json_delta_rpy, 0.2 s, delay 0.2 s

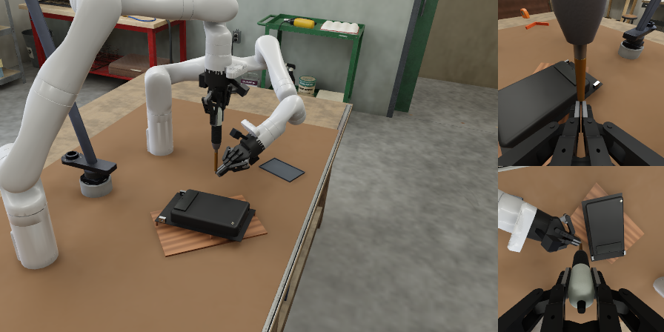R 391 96 311, 0 0 -100, -14 -99 0, 30. L 407 117 117, -55 -66 -52, -77 64 0, 1. Camera 830 -972 829, -25 82 -51, 94 33 6

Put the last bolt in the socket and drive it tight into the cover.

{"right": {"grip": 0.24}, "left": {"grip": 0.19}}
